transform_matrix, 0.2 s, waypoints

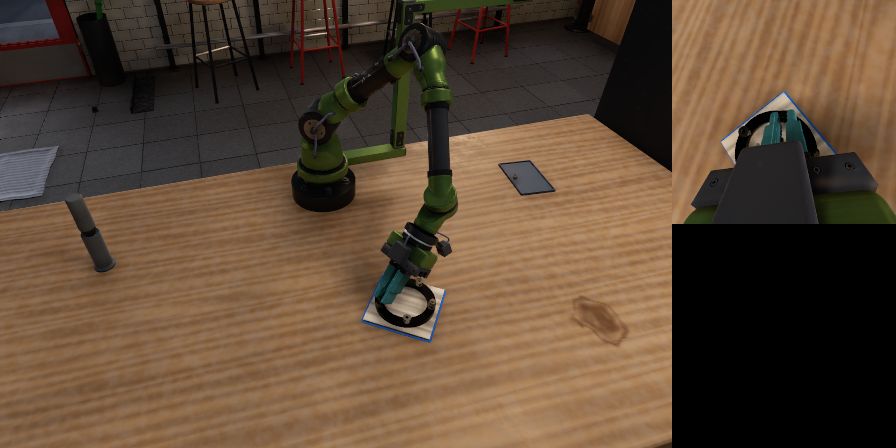R 422 21 41, 25 -57 -78, -92 -40 0, 11. Camera 1023 -227 782, -74 19 -65, 26 96 -2
matrix: 0.309 -0.917 0.251 0.422 -0.717 -0.398 -0.573 0.021 0.625 -0.003 -0.781 0.041; gripper: 0.011

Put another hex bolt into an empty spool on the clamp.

matrix: 0.308 -0.918 0.251 0.422 -0.716 -0.398 -0.573 0.022 0.626 -0.003 -0.780 0.041; gripper: 0.020
